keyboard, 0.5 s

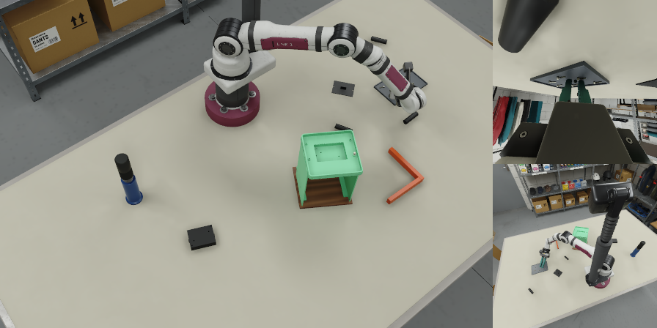R 484 1358 1169, 8 64 76, -99 0 10, 12. Camera 2135, 0 84 54, 100 0 0

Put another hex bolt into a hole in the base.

> a1 r7 x12
